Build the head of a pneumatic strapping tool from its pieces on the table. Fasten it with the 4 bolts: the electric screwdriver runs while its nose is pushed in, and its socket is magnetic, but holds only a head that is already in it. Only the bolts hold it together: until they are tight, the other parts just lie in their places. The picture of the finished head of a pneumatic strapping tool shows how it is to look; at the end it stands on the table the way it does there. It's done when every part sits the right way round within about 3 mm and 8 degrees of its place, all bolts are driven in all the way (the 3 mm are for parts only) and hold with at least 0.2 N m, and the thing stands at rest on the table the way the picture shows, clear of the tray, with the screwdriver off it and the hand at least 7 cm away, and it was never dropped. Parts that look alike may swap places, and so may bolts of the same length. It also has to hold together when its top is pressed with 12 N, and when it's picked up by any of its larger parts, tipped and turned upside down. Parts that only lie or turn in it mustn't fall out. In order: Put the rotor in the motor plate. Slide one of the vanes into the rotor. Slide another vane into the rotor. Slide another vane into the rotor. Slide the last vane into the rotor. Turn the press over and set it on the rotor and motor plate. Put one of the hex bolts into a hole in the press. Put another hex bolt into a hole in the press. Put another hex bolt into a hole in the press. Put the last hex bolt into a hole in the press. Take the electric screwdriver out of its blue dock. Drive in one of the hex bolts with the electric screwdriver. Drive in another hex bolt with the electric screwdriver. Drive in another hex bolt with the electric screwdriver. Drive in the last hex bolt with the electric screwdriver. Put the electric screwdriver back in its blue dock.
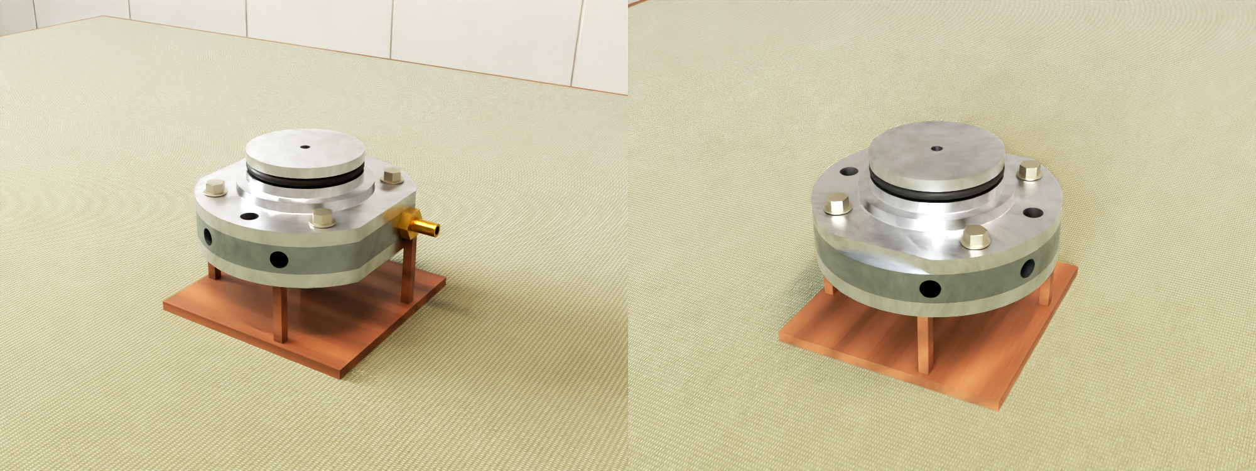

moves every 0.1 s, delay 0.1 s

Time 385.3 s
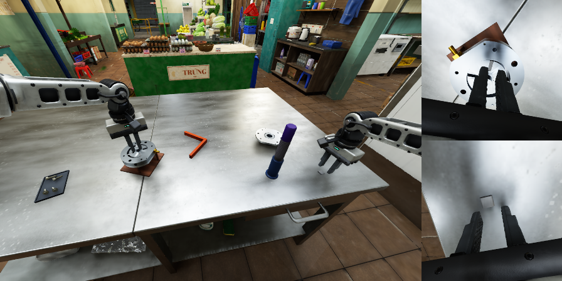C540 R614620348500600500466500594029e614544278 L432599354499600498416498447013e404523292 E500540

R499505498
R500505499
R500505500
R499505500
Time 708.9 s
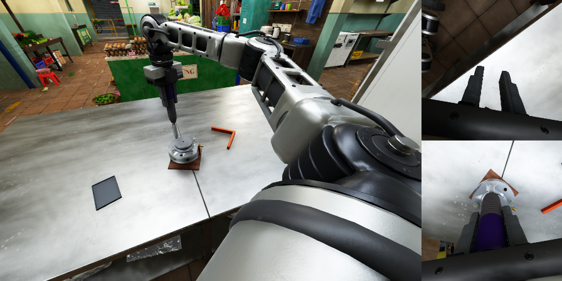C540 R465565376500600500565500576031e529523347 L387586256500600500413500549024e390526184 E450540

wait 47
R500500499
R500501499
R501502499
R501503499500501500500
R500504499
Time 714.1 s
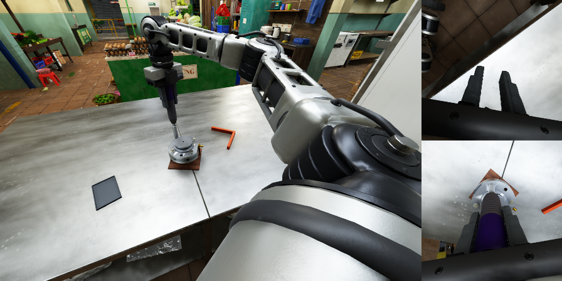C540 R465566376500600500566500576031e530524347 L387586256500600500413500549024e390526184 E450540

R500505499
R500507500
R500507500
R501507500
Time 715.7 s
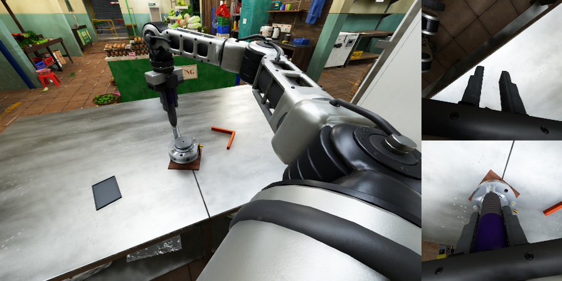C540 R464569376500600500566500575031e530525348 L387586256500600500413500549024e390526184 E450540

R501507500
R501507500
R500507500
R500508501
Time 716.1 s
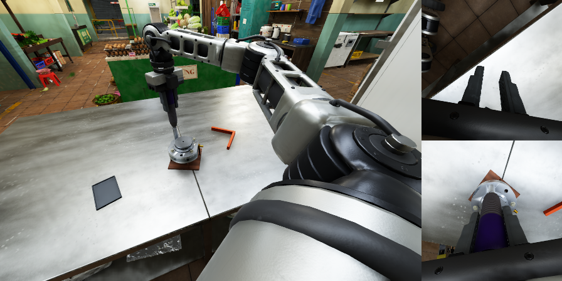C540 R464569376500600500566500575031e530525348 L387586256500600500413500549024e390526184 E450540

hold
hold
R500508500
hold
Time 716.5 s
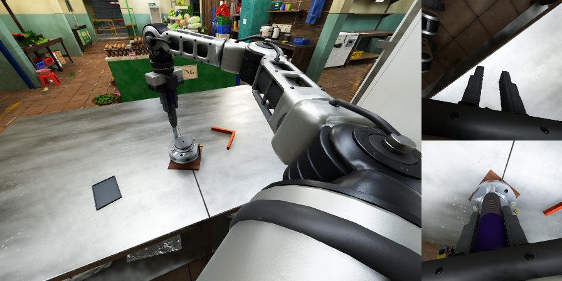C540 R464570376500600500566500575031e530525348 L387586256500600500413500549024e390526185 E450540

hold
hold
hold
hold
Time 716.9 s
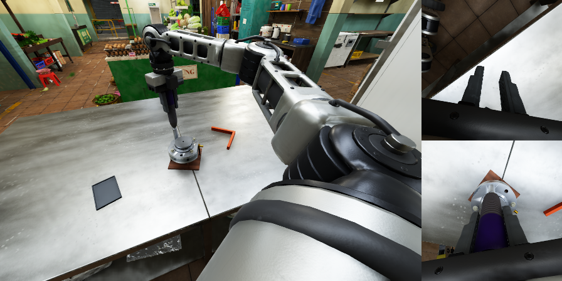C540 R464570376500600500566500575031e530525348 L387586256500600500413500549024e390526184 E450540

hold
hold
hold
hold
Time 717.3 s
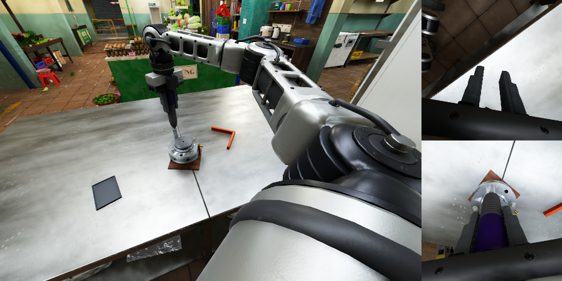C540 R464570376500600500566500575031e530526348 L387586256500600500413500549024e390526184 E450540

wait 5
R500504500
R500499500
R500492500
R500483500
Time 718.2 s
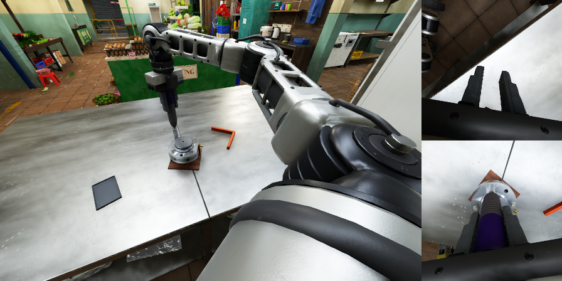C540 R464569376500600500566500575031e530525347 L387586256500600500413500549024e390526184 E450540

R501474497
R504473494
R510481489
R517489481
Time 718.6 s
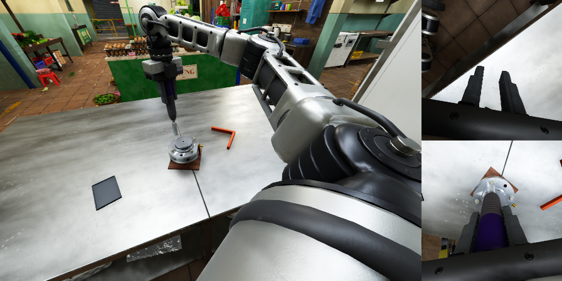C540 R466560374500600500566500575031e530522347 L387585256500600500413500549024e390526184 E450540

R523495474
R526499471
R525501472
R523503474
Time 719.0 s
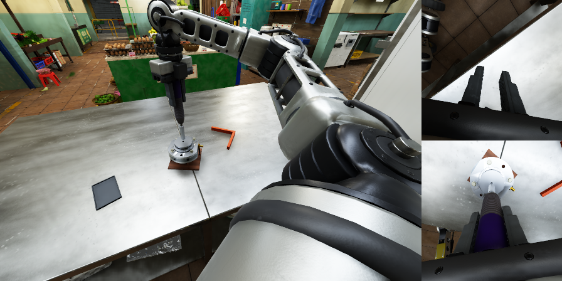C540 R476559363500600500566500575031e541523347 L387586256500600500413500549024e390526184 E450540

R518506479e522502497
R511512487
R504513494
R501510499
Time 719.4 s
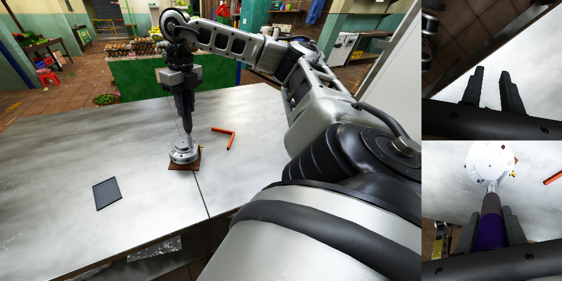C540 R482563356500600500566500575031e551525346 L387586256500600500413500549024e390527184 E450540

R500505501
hold
hold
hold
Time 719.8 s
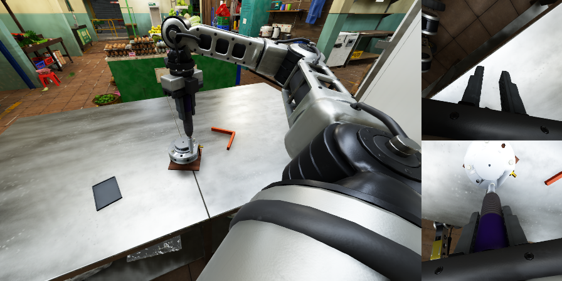C540 R482565356500600500566500575031e552526346 L387586256500600500413500549024e390527184 E450540

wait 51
R500500500
R500502500500499500500
R501504500
R501505500
R500504500
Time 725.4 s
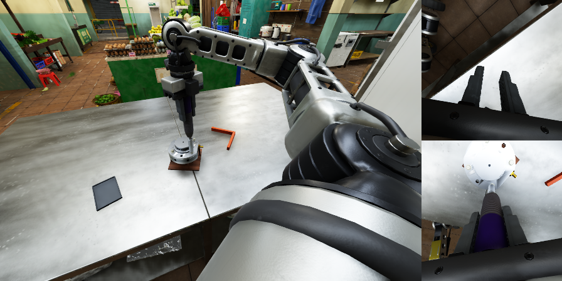C540 R482567356500600500565500576031e552527346 L387586256500600500413500549024e390527184 E450540

R499505500
R499507500
R500507500
hold
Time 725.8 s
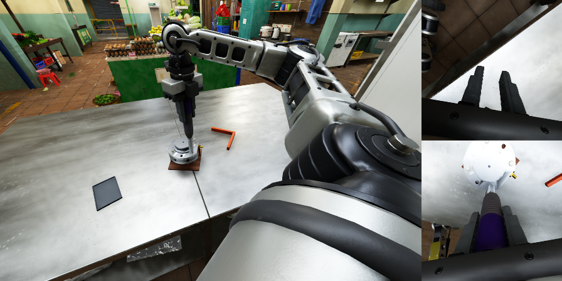C540 R482568356501600500565499576031e552527346 L387586256500600500413500549024e390527184 E450540

R500506500
R500504500
R500504500
R500505500
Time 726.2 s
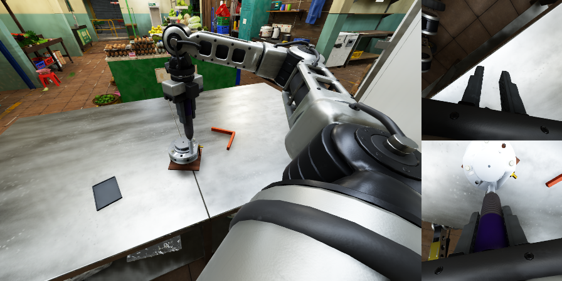C540 R482569356500600500565500576031e552527346 L387586256500600500413500549024e390527184 E450540

hold
R501505500
R501505500
R500506500
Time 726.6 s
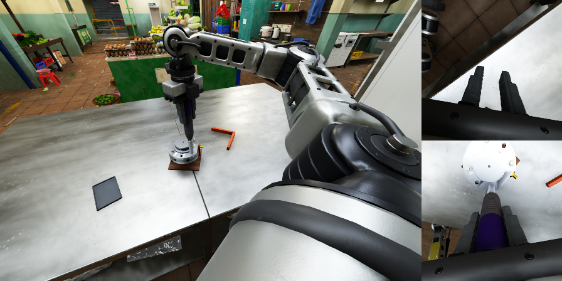C540 R482569356500600500565500576031e552528346 L387586256500600500413500549024e390527184 E450540

R500506500
R500506500
hold
R500506500
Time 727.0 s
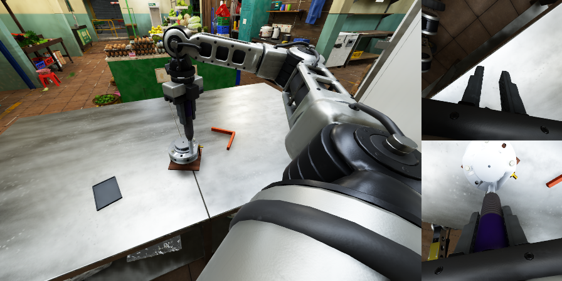C540 R482570356500600500565500576031e552528346 L387586256500600500413500549024e390527184 E450540

R500506500
R500507500
R500508500
R500508500
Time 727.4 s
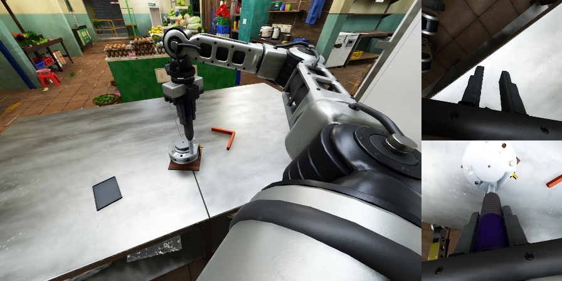C540 R482570357500600500565500576031e552528346 L387586256500600500413500549024e390527185 E450540

R500508500
R500508500
R500500501500500500500
hold
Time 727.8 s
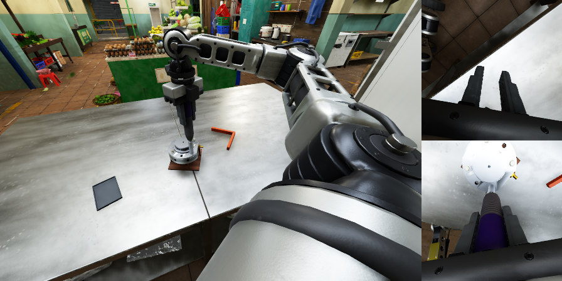C540 R482570356500600500565500576031e552528346 L387586256500600500413500549024e390527185 E450540

hold
hold
hold
hold
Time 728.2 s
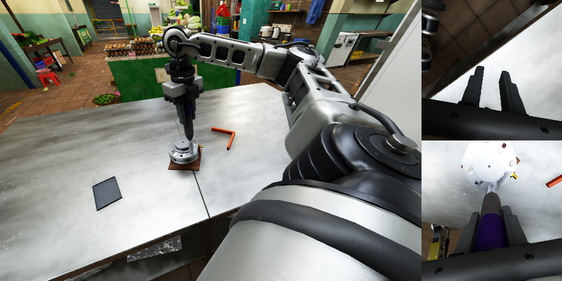C540 R482570356500600500565500576031e552528346 L387586256500600500413500549024e390527184 E450540

hold
hold
hold
hold
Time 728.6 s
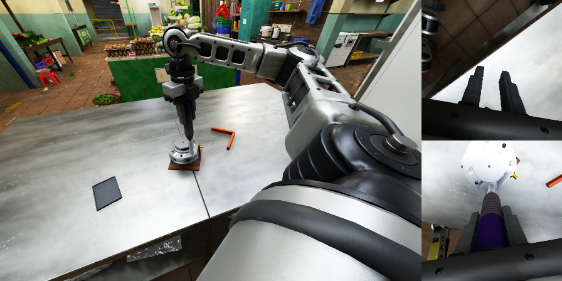C540 R482570356500600500565500576031e552528346 L387586256500600500413500549024e390527184 E450540

R500503500
R500505500
R500506501
R500506501
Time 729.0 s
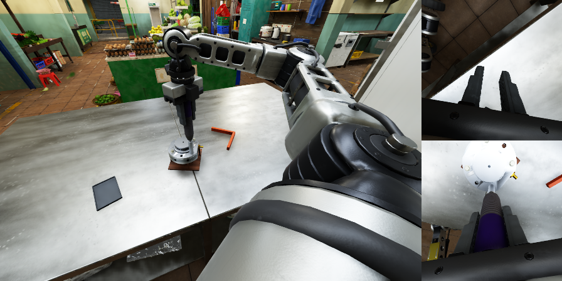C540 R482570356500600500565500576031e552528346 L387586256500600500413500549024e390527184 E450540

R500506501
R499507501
R500507501
R500508501
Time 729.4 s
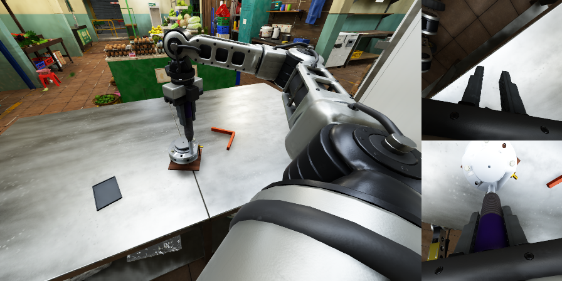C540 R482571357501600500565500576031e552528346 L387586256500600500413500549024e390527185 E450540

R500509501
hold
hold
hold
